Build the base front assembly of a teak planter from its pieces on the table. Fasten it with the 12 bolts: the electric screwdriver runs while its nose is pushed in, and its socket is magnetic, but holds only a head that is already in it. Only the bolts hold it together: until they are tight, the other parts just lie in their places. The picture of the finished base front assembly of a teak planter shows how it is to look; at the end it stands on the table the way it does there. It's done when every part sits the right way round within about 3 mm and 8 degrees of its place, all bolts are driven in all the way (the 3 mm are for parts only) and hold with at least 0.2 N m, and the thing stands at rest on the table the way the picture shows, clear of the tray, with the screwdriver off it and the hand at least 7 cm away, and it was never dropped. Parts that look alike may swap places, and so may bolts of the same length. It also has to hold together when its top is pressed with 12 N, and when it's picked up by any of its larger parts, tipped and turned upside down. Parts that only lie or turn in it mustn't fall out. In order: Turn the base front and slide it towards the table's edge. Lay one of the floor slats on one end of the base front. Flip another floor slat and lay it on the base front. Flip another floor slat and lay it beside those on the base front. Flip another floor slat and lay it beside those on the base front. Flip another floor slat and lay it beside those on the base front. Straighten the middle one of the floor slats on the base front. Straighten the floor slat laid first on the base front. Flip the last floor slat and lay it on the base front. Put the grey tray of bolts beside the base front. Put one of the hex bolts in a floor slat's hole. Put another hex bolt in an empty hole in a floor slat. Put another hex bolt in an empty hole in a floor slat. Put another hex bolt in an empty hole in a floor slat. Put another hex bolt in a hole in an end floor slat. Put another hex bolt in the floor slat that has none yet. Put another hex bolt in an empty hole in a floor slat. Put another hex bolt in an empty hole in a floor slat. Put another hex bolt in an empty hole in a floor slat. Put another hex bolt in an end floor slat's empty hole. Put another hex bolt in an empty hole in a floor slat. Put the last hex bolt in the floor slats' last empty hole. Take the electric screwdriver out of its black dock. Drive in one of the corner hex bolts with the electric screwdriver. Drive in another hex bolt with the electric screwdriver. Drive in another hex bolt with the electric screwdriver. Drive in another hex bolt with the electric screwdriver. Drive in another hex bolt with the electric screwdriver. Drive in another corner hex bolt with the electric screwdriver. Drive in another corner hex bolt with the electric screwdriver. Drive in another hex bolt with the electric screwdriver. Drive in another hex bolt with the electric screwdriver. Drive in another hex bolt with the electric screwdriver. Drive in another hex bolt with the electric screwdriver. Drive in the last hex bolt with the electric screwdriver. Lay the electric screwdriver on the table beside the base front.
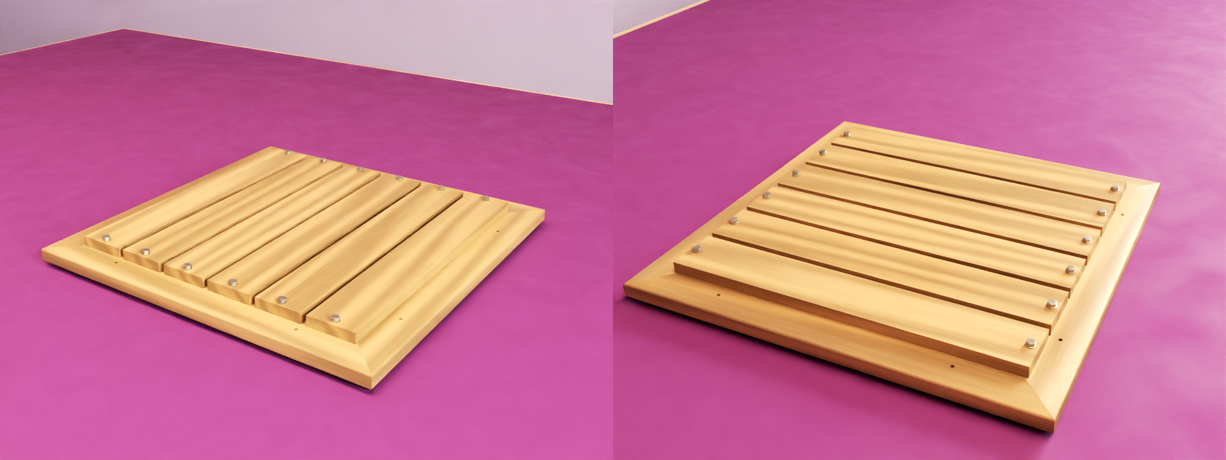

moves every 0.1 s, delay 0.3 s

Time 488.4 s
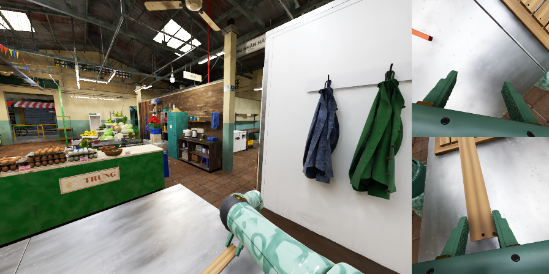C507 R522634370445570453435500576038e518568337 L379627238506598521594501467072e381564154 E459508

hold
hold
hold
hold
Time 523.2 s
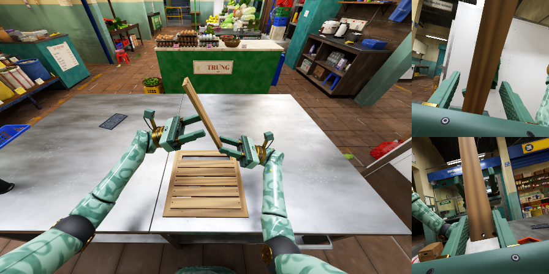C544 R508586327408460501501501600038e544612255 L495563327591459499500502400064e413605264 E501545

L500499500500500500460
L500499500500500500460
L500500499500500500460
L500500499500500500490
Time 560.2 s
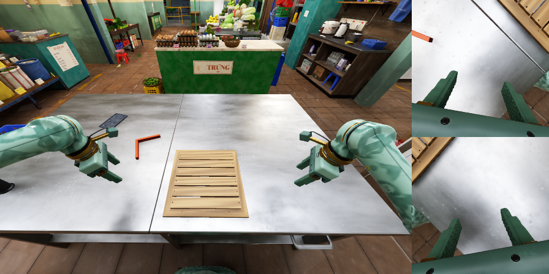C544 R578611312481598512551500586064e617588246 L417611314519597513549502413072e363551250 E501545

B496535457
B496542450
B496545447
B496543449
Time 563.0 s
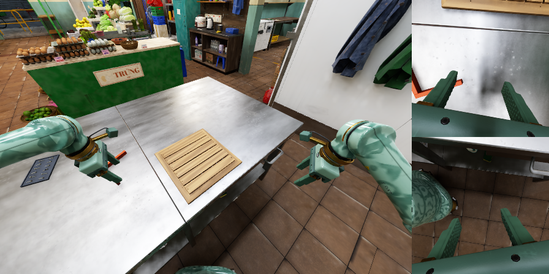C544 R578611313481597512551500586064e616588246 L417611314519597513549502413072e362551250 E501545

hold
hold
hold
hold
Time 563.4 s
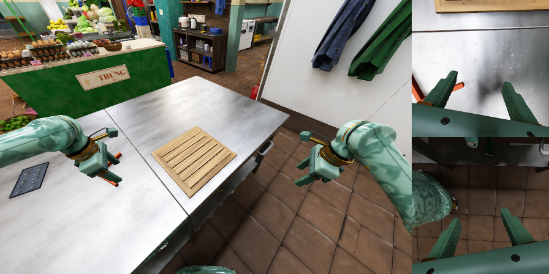C544 R578611313481597512551499586064e617588246 L417611314519597513549502413072e363551250 E501545

hold
hold
hold
hold
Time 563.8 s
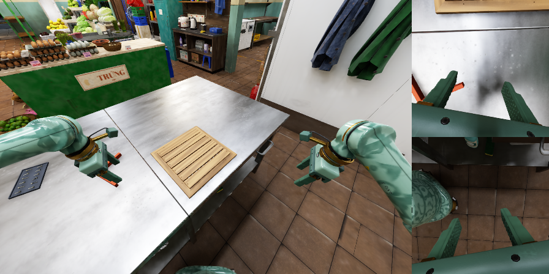C544 R578611312481598512551500586064e617588246 L417611314519597513549502413072e363551250 E501545

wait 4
E510497
E534491
E567482
E601473
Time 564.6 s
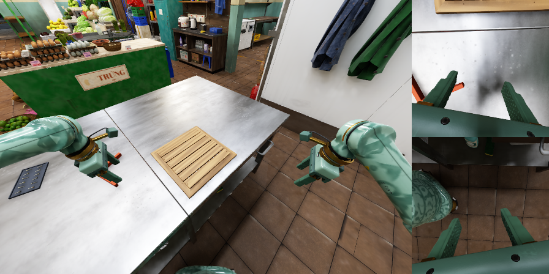C544 R578611312481598512551500586064e617588246 L417611314519597513549502413072e363551250 E501545

E628466
E643463
E644462
E632465
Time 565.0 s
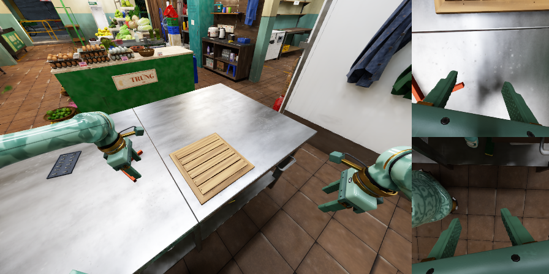C540 R599613285485598517574500568064e617589210 L445613333522597507522502402072e375553287 E518541

E608472
E574481
hold
hold
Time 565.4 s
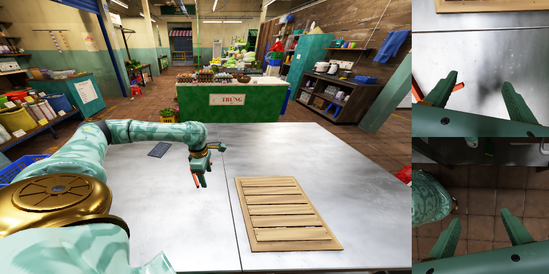C531 R614617216497598522599500514064e586593144 L514616342522597493463502407072e429557344 E552532

hold
hold
hold
hold
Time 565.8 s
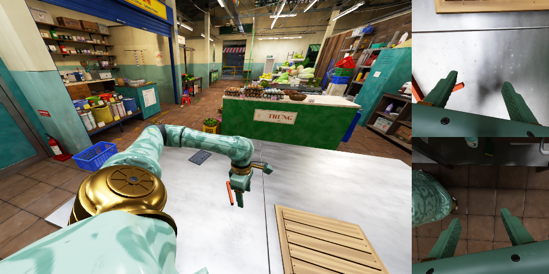C528 R610618193501598522600500495064e569594128 L536618337520597489446502416072e453558355 E563529

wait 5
L498500504500498500538
L495501510501495499500
L490502522502491499500
L483503535503486498500
L479504544504481498500
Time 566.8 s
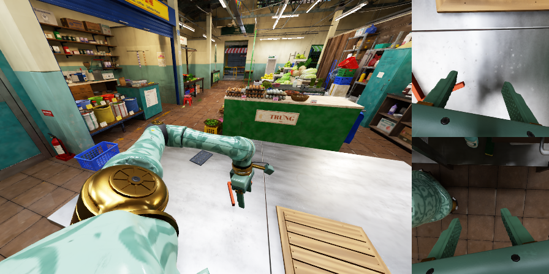C528 R610618193501598522600500495064e568594128 L535618339521597490449503414101e452557355 E563529

L478504548505479497500
L478503549505479497500
L478502549504480496500
L479501548504480495500
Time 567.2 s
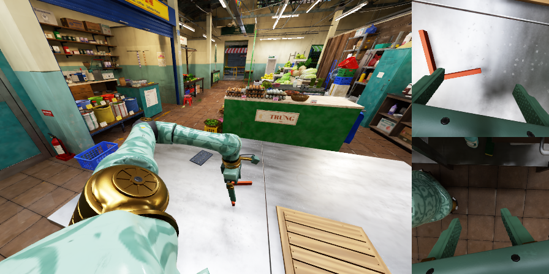C528 R610618193501597522600500495064e569594128 L527620356525597501472509405110e443552353 E563529

L480502547504480495500
L480503547504480494500
L480503548504480494500
L480502547503480493500
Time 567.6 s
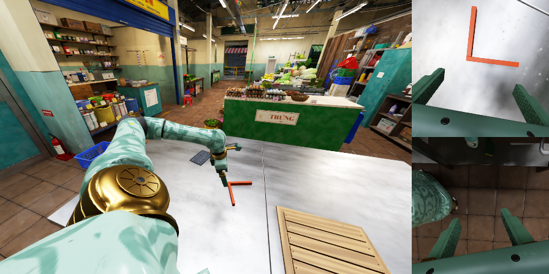C528 R610618193501597522600500495064e569594128 L518620377528595515502515401110e435548350 E563529

L481501545503481492500
L480501545503482492500
L478502548503481492500
L477503549503481491500
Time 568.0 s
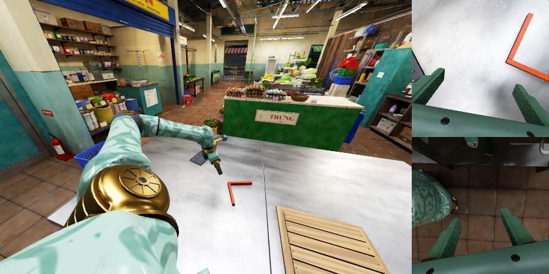C528 R610618193501598522600500495064e568594128 L509622397532591527531517407110e433545349 E563529

L477503548503481490500
L478502548503482489500
L480501549502482489500
L482502549502483489500
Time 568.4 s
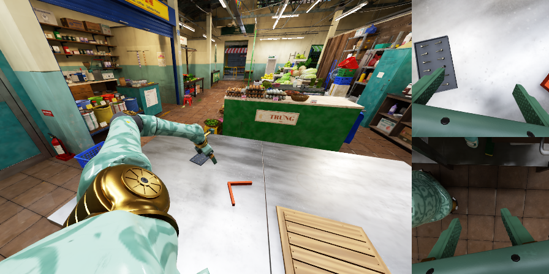C528 R610618193501598522600500495064e568594128 L500623415533586538555515418110e433546349 E563529

L483504546502484489500
L485510536502487491500
L490518523502491494500
L496522511
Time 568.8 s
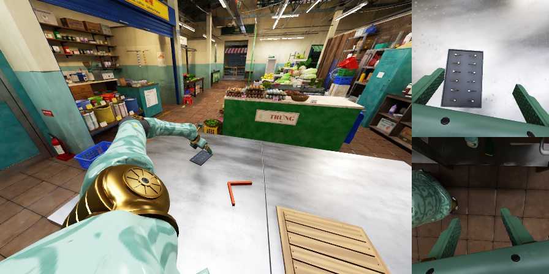C528 R610618193501598522600500495064e568594128 L490624438536579550578505437110e439552351 E563529

L499519503501498499500
L500513500
L500505499500500500500
L500501499
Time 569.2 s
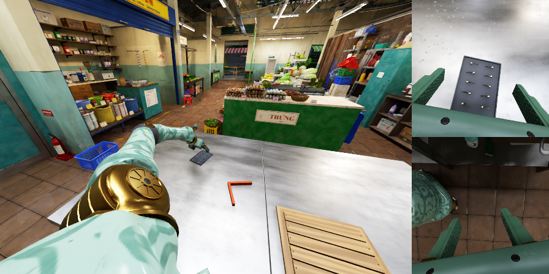C528 R610618193501598522600500495064e568594128 L487631444536576555583502444110e444559352 E563529

hold
hold
hold
hold
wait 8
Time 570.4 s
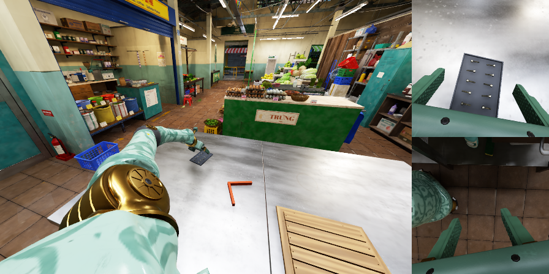C528 R610618193501598522600500495064e568594128 L487633444535576555583502444110e445560352 E563529

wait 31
L500502500
L501505500
L502511500
L503516501
L504519500
L503519499
L501516500
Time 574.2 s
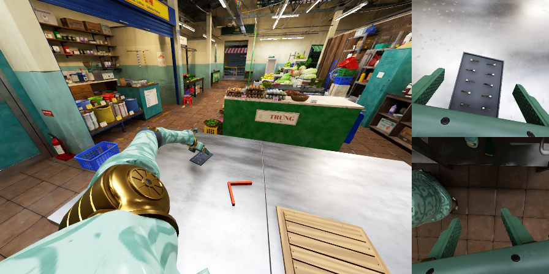C528 R610618193501598522600500495064e568594128 L488636445536576555583502444110e448564352 E563529

L500513500
L500509500
L500506500
hold
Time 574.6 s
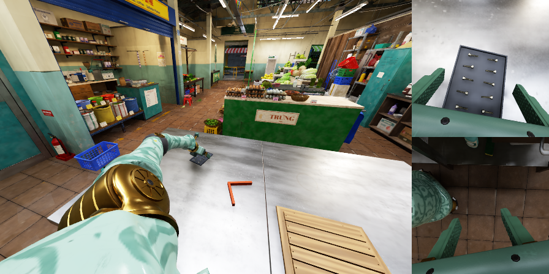C528 R610618193501598522600500495064e568594128 L489644444536576555583502444110e452570352 E563529

L500501500
L500500500500500500460
L500500499500500500460
L500499499500500500460
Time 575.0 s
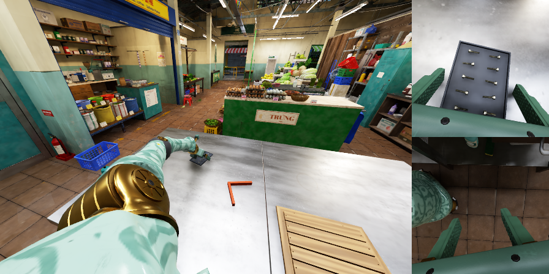C528 R610618193501598522600500495064e568594128 L489646444536576555583502444110e453571352 E563529

L500499499500500500490
L500499499500500500490
L500499499500500500490
hold
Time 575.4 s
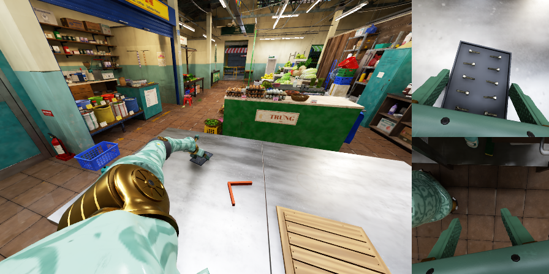C528 R610618193501598522600500495064e569594128 L489646444536576555583502444096e453571351 E563529

hold
hold
hold
hold
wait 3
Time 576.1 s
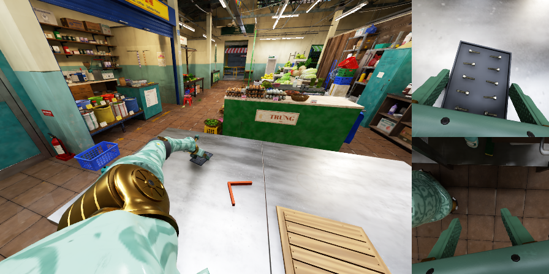C528 R610618193501598522600500495064e568594128 L489646444535576555583502444096e453571352 E563529

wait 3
L500499501
hold
hold
L500495501
L500490500
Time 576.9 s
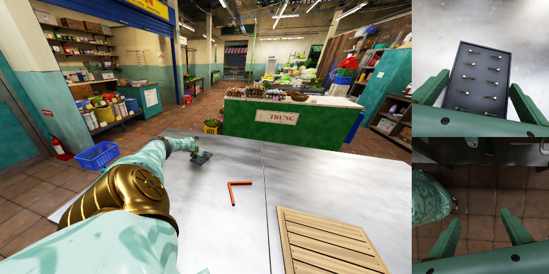C528 R610618193501598522600500495064e568594128 L489646444535576555583502444096e453571352 E563529

L500481500
L500475498
L501473492501501500500
L503478486500502500500
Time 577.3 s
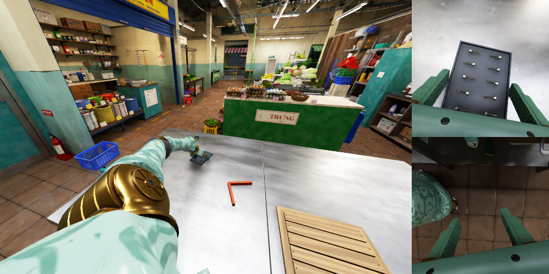C528 R610618193501598522600500495064e568594128 L489645444535576554583502444096e451568351 E563529

L508485478500504500500
L514493469500505499500
L516496465500505499500
L516497465500506499500
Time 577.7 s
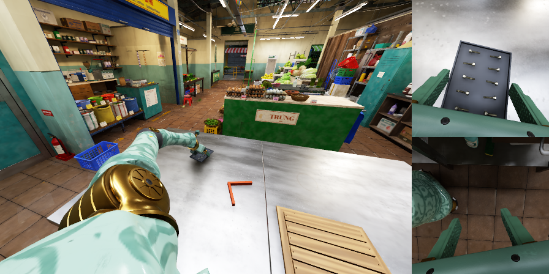C528 R610618193501598522600500495064e569594128 L490636440536576554582502443096e443559352 E563529

L516496464500506499500
L516496461500506500500
L517496460500506500500
L517497461500506500500
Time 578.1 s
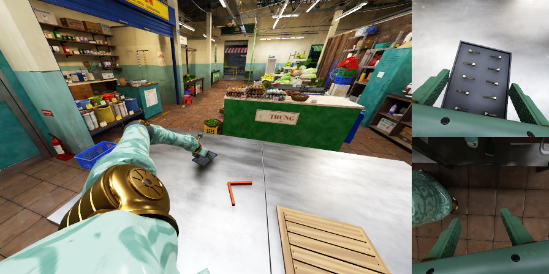C528 R610618193501598522600500495064e568594128 L497636427540576551577502436096e437553350 E563529

L517497460500505499500
L517497461500505499500
L517497463500506499500
L516497466501506500500
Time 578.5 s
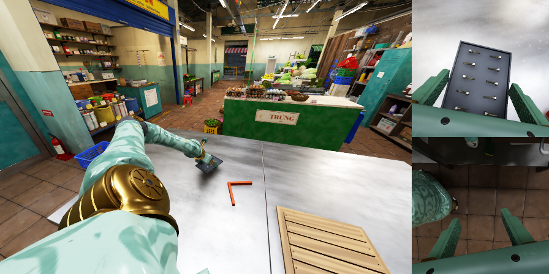C528 R610618193501598522600500495064e568594128 L504636411544576548572502430096e434549349 E563529

L516497465501506500500
L516496463500506500500
L516495461500505500500
L516495461500505499500
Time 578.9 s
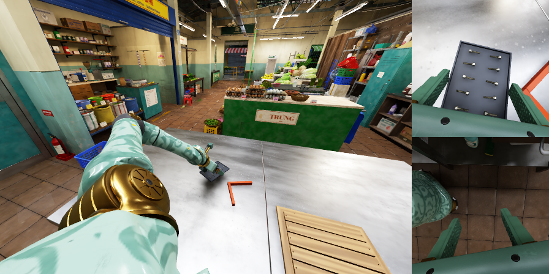C528 R610618193501598522600500495064e568594128 L512636396548576545566502425096e433548349 E563529

L516497462500506499500
L515498465500506500500
L516498463500506500500
L517499461500505499500
